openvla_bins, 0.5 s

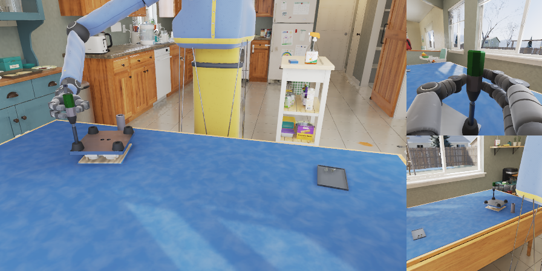R -485 -92 1048, 48 32 -82, -88 18 -44, 25, tips 0 -25 176, 15 24 178, -15 23 177. Base. Camera 522, 0 -93 -38

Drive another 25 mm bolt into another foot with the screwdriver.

128 132 129 128 128 128 18 128 128 128 128 128 128 128 128 128 128 128 128
